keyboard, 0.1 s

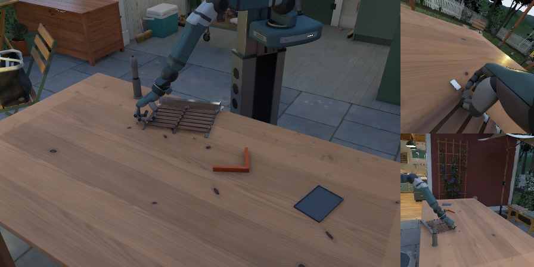R -248 868 1397, 1 96 -29, -99 -2 -11, 1, tips 18 35 107, 19 59 108, 6 43 74. Base. Camera 880, -1 55 83, 100 1 0

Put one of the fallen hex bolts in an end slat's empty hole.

> r2 s1 x1
